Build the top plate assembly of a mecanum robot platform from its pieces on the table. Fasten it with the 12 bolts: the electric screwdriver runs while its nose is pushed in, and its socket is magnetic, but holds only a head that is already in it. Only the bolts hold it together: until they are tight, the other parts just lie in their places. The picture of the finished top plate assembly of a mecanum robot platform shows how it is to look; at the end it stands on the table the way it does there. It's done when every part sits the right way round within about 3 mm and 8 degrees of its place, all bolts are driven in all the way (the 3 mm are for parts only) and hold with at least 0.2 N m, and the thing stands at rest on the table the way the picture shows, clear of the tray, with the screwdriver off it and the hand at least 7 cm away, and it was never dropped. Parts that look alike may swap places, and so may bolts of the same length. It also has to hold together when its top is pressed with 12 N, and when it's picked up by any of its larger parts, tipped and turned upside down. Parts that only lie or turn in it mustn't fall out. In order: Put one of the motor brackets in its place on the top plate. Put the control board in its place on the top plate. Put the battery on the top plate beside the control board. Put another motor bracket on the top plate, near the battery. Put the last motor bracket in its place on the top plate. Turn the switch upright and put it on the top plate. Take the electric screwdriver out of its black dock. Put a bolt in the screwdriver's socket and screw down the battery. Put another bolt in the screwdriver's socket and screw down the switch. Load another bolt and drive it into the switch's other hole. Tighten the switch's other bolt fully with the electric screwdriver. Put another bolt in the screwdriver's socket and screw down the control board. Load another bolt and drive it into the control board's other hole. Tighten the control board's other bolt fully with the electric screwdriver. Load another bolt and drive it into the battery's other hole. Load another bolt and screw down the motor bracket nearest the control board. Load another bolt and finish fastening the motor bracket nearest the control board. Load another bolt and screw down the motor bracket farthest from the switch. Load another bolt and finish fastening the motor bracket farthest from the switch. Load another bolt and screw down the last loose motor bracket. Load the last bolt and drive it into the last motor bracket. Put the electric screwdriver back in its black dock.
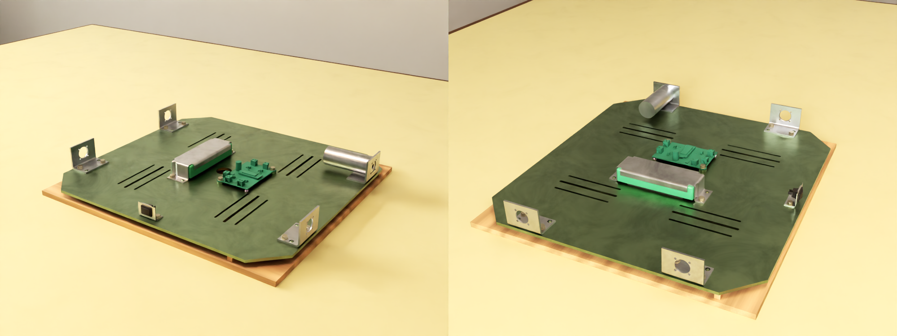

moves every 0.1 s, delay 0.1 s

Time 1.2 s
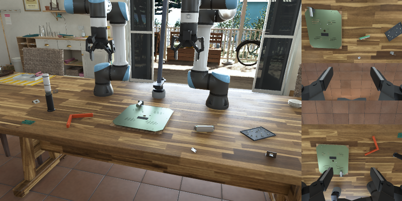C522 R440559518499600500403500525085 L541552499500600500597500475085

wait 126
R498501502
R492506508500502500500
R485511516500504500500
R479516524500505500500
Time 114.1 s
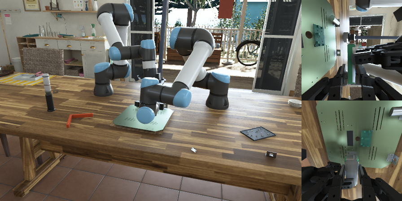C522 R503613537509598482532514594031 L510615533520513597503401513029

L497498481500500501540
L501497472499499504540
R498502500 L508499468497499508540
R493509500502500500500 L518500473495499512529
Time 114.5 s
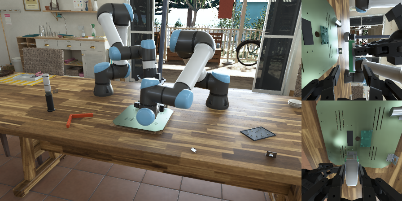C522 R503613537509598482532514594031 L510614523518516597507401515070

R487518500504500499500 L526501480494499515500
R480528500505499499500 L530501482493499516500
R475534500505499499500 L530502483492499516500
R474532500505499499500 L530502484492500516500
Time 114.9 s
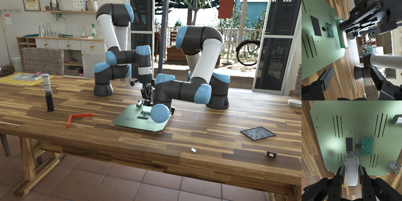C522 R496622537510599488531508595031 L521615514512528595528407524085

R477528500505499499500 L530502483491501516500
R483521500503500499500 L531502482490501515500
R489513500502500500500 L532501482490501515500
R493508500501500500500 L532501482489502515500
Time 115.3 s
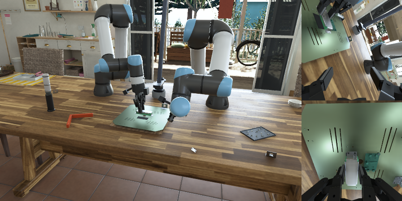C522 R487633537512599494531502595031 L535616506504542591549420535085

R496505499501500500500 L532502481488503514500
R498503499 L532501482488503513500
R499502500 L533501481488503513500
L534502480487504512500
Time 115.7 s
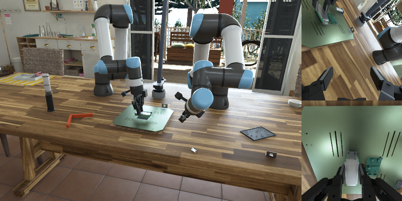C522 R486635536512599495531501595031 L549616499496556582566439545085

L536503480487505511500
R500500500 L537503479486505511500
L536504479486505510500
L538505478485506509500
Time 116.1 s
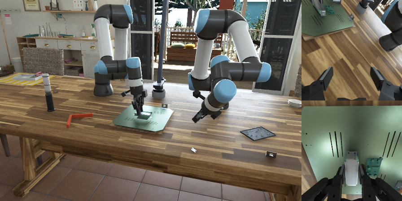C522 R486635537512599495531501595031 L565618490490570571578461550085

L539507479485507508500
L541509477484507507500
L540511477484507506500
L540511477484508505500
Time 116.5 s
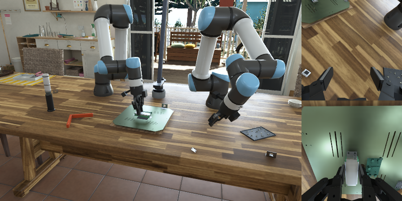C522 R486635537512599495531501595031 L582621480487583555586482548085

L540512477484509504500
L539512477484509502500
L540512476484509501500
L541511475484509500500
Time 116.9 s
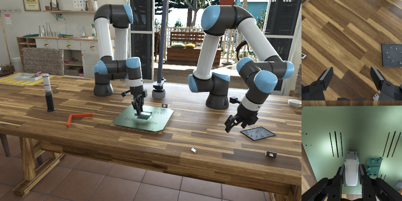C522 R486635537512599495531501595031 L602627469488593534593499537085

L541511474484509499500
L540511474485509498500
L539511476486509497500
L538512478487508496500
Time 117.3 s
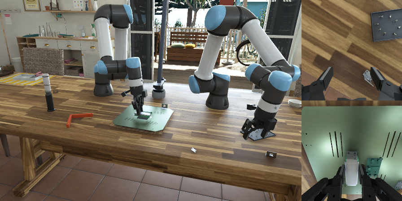C522 R486635537512599495531501595031 L618631460492598517597503526085

L533511482489507495500
L524508487492505496500
L516505490494504497500
L510503493496502498500
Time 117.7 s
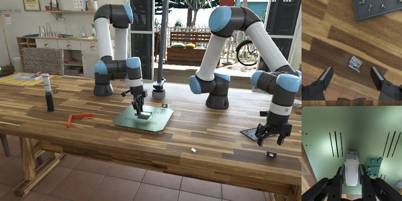C522 R486635537512599495531501595031 L631634453498600504599501516085

L506503496498501499500
L504502498498501499500
L502501499
hold
